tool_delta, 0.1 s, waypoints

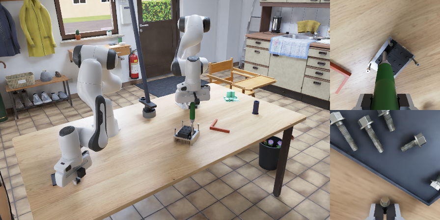R -459 831 1023, -1 100 -1, 46 1 89, 4. L 140 612 1387, 0 100 -2, -99 0 -16, 30. Camera 845, -1 41 91, 100 3 0

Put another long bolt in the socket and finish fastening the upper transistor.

R500500500500499499501 L500500504500500500470
